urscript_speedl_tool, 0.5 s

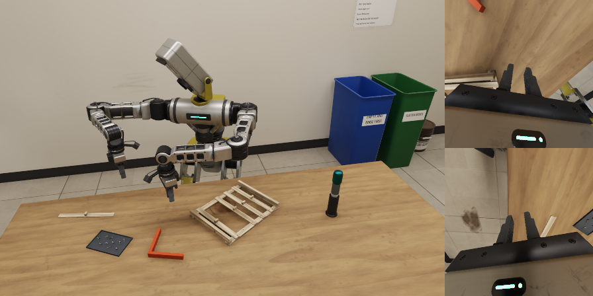R -480 809 1201, 1 100 -1, 44 -1 -90, 24. L -250 849 1076, 1 100 1, -43 0 90, 24. Base. Camera 931, -2 50 87, 100 4 0

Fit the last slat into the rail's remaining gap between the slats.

speedl(in_tool([-0.010, -0.057, -0.001, 0.00, 0.00, 0.13]), a=5) # right
rq_move(200) # right
speedl(in_tool([0.037, 0.039, 0.000, 0.00, 0.00, 0.13]), a=5) # left
rq_move(200) # left
set_base([0.000, 0.000, 0.005])
